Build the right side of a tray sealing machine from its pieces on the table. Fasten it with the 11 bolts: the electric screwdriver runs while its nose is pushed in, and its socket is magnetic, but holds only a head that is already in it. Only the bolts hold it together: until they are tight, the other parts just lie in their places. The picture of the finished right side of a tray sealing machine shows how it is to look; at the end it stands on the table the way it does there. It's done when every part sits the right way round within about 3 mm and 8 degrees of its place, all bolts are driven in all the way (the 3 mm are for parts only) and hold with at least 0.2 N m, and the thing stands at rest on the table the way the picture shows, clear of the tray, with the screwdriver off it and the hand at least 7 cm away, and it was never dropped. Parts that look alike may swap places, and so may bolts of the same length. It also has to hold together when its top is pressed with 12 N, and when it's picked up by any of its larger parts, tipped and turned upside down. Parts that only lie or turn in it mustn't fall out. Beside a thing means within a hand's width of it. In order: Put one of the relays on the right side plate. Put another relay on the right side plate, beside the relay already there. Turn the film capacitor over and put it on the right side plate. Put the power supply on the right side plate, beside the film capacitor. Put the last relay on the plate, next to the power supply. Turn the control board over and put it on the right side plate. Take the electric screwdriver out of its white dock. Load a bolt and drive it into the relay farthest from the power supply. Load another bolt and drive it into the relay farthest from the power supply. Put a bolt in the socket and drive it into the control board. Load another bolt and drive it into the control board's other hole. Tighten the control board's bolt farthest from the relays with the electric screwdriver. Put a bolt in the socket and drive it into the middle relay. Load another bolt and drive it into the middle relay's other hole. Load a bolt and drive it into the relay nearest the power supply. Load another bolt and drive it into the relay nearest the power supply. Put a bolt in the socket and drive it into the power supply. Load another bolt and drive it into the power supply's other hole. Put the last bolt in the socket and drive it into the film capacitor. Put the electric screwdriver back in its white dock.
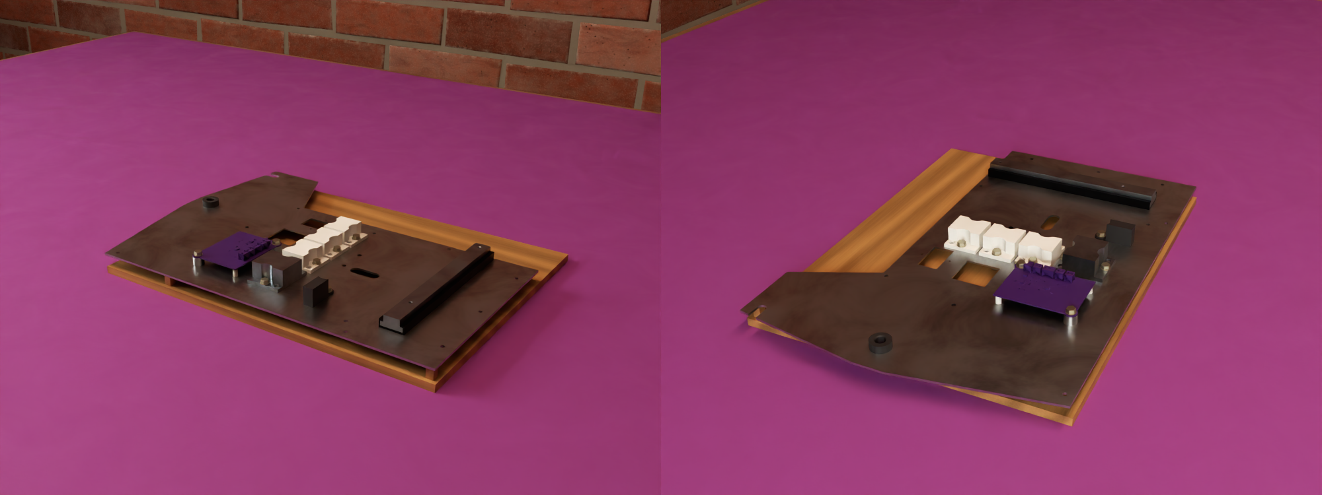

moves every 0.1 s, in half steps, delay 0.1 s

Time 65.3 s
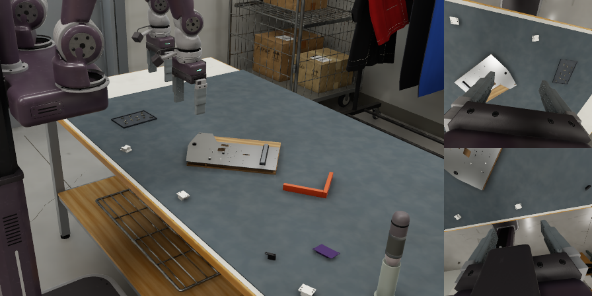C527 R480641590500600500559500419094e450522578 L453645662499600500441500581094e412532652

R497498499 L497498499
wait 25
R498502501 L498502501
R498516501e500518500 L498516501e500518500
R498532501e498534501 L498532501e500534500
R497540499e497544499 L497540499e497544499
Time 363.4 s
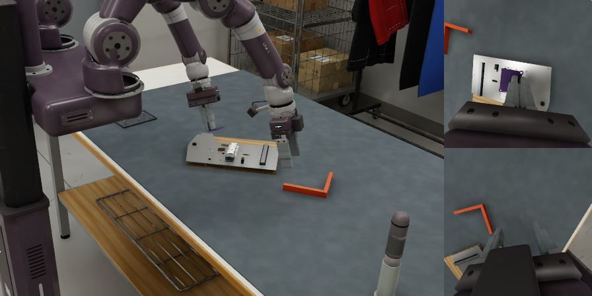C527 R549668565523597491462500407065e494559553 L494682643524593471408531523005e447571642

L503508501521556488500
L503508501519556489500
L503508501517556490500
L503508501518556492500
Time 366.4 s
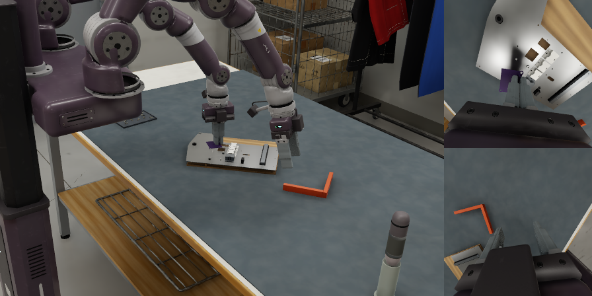C527 R549668565523597491462500407065e494559553 L500695645503600496598498521005e453587631

L504508500505544502500
L504512500504534500500
L505518502503520501500
L508516503
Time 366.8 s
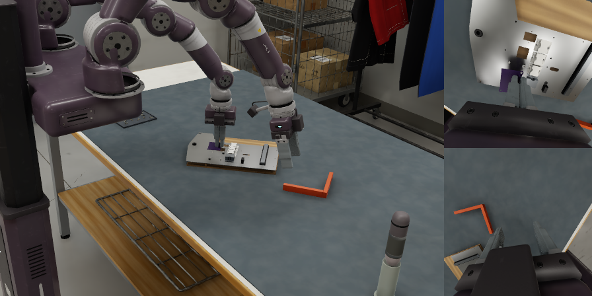C527 R549668565523597491462500407065e494559553 L502698645500600500599500484005e455593630

L504510500
hold
hold
hold
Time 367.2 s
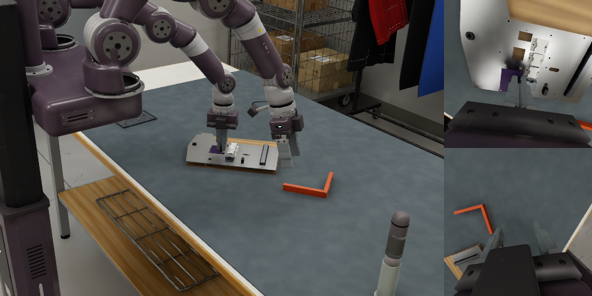C527 R549668565523597491462500407065e494559553 L503701645499600500599501483005e455595629

hold
hold
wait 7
L497506503501502497500
L498514505
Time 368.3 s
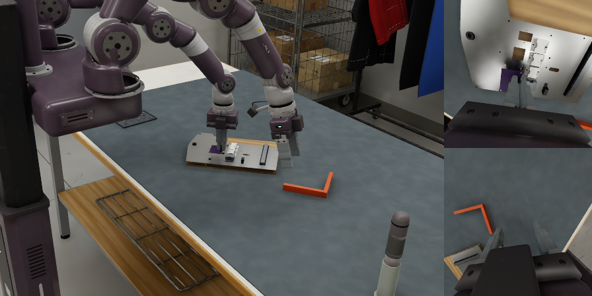C527 R549668565523597491462500407065e494559553 L503701645500600500599500483005e455595629

L497516503
L496512500
hold
L497500499
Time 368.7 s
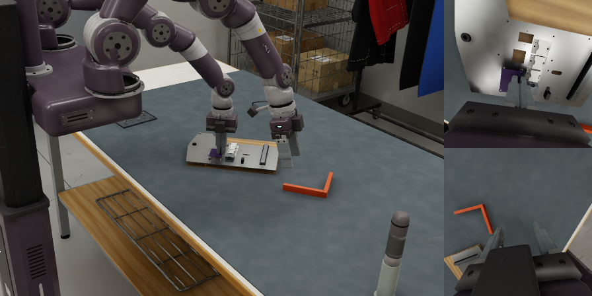C527 R549668565523597491462500407065e494559553 L503704646500600500598500483005e454598630

hold
L498498501
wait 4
L500498500502498499500
hold
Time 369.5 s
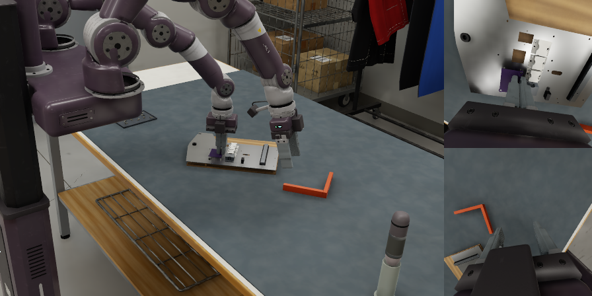C527 R549668565523597491462500407065e494559553 L503704646500600501599500483005e454599630

hold
L498498501
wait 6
L496500500
L496502500499500503500
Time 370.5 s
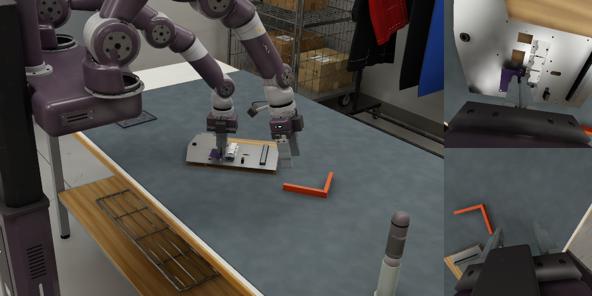C527 R549668565523597491462500407065e494559553 L503704646501600501599500484005e454599629

L497504499
L497504499
hold
L496500500
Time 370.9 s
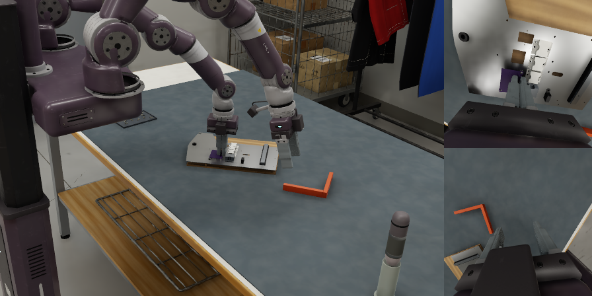C527 R549668565523597491462500407065e494559553 L503705646499600501599501484005e454601629

hold
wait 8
L497500499500500500515
L497500499500500500505
L498498501502500499496
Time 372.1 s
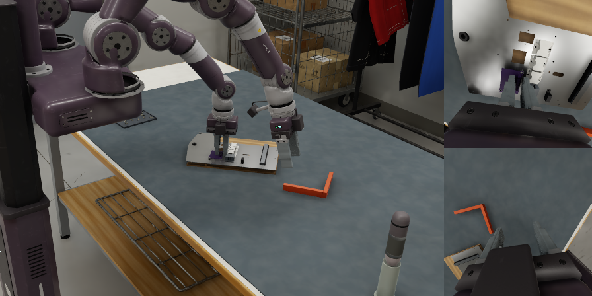C527 R549668565523597491462500407065e494559553 L503706646499600501599501484010e454601629

hold
hold
L497490499
L496478500499500498511
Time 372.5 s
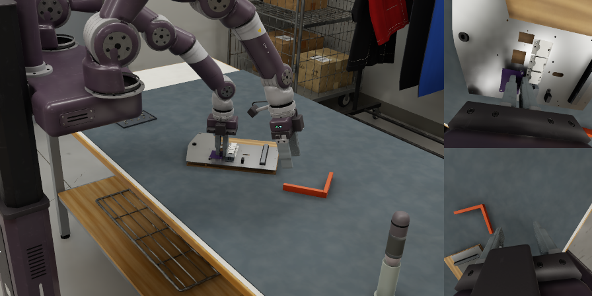C527 R549668565523597491462500407065e494559553 L503705646499600501599501484012e454600629

L496464500
L499458498500500500508e498466501
L500460500
L498470501
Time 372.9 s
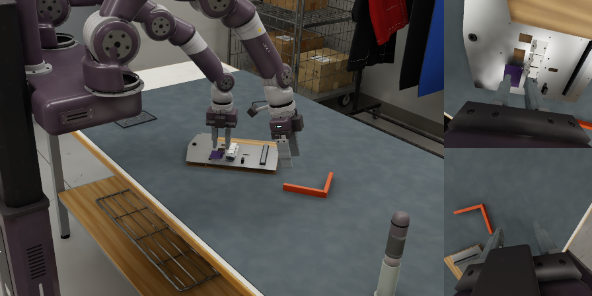C527 R549668565523597491462500407065e494559553 L503698646500600501599500484031e454594629

L496482502
hold
hold
hold
hold
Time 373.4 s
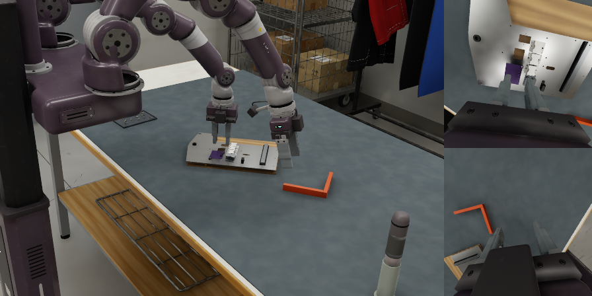C527 R549668565523597491462500407065e494559553 L503695646500600501599500484031e454590629

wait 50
L497496499
R498496501
hold
L498496501
Re492508497
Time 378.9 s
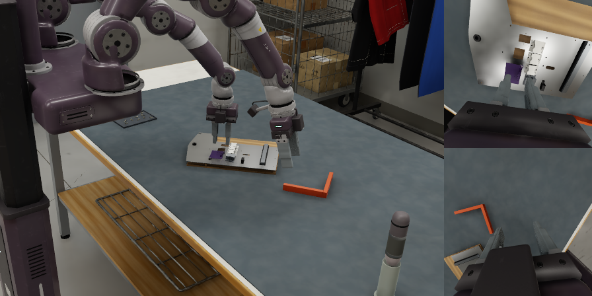C527 R549668565523597491462500407065e494559553 L503695646500600501599500484031e454590629

R497496499
Re489512496
hold
Re489516496
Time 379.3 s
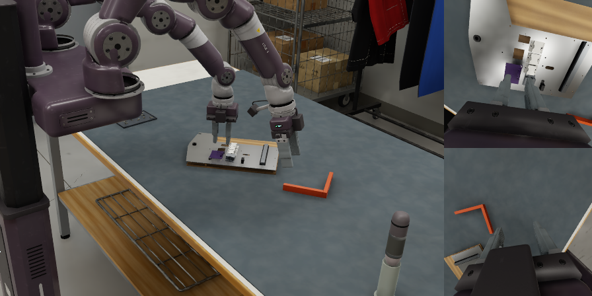C527 R549668565523597491462500407065e492561552 L503695646500600501599500484031e454589629

R498498501 Le496510500
Re490516498
hold
Re492514497 L497500499
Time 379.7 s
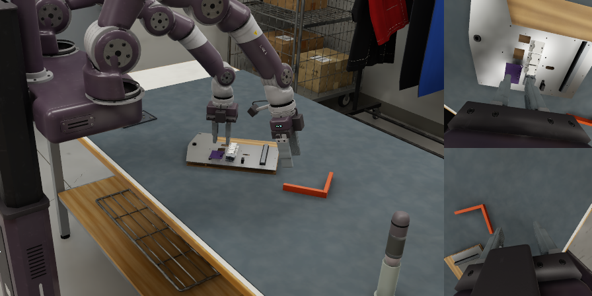C527 R549668565523597491462500407065e490563551 L503695646500600501599500484031e453590629

R497500499
Le496512500
L498498501
hold
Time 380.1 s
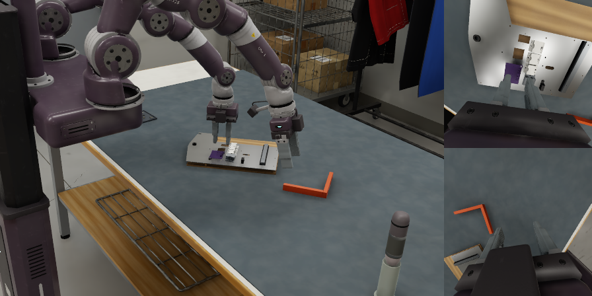C527 R549668565523597491462500407065e489564551 L503695646500600501599500484031e453591629

hold
hold
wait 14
R499494494500500500504
R506490480500498500500
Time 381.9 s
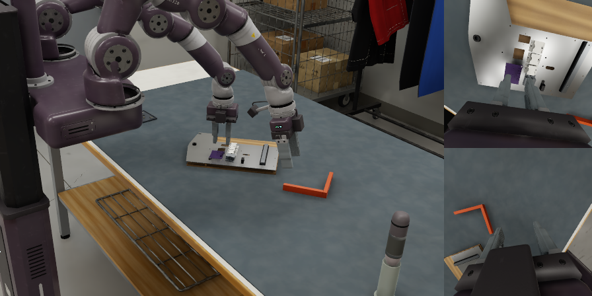C527 R549668564523597491462500407066e489564550 L503695646500600501599500484031e453592629

R518486459499496498500
R530480436499494498500
R536474420499492498500
R539470412499492498500
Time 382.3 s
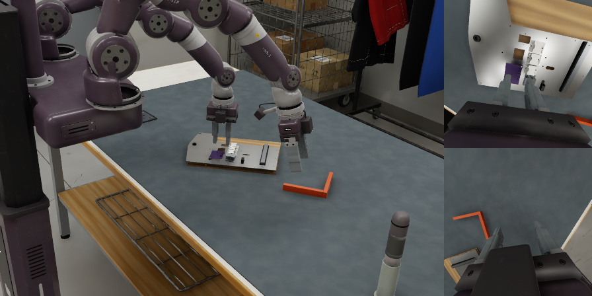C527 R554665554524597492466500406069e490563546 L503695646500600501599500484031e453592629

R540468409499492498500
R540468409498492496505
R541470411498492496504
R543468412497492497500
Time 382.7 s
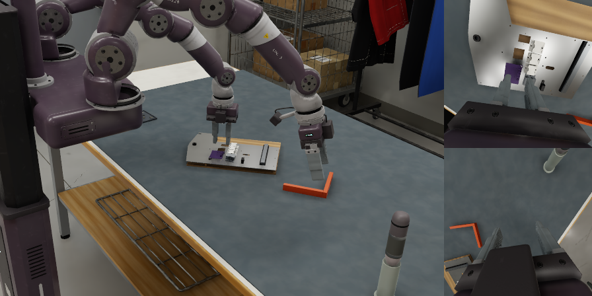C527 R563658534526596493472501404074e494559536 L503695646500600501599500484031e453592629

R546468413497492497500
R544470414498494496500e520514458
R540472420498494496500
R534474430499494498505
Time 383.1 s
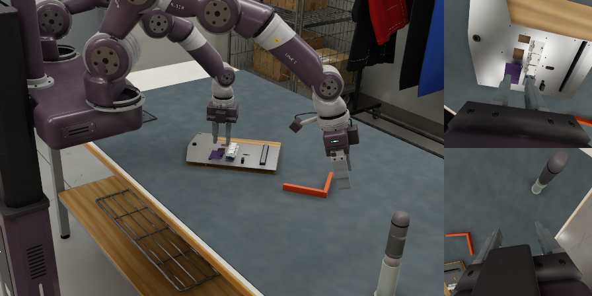C527 R575652512528596494478500402073e499561524 L503695646500600501599500484031e453592629

R526478446499496498500
R516486464497498499497
R509490481497498499500
hold
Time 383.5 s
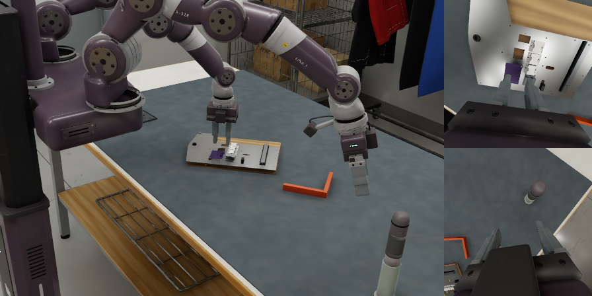C527 R579649504528596494480500402074e502562520 L503695646500600501599500484031e453592629

R497496499499500498500
hold
hold
R496498502
hold
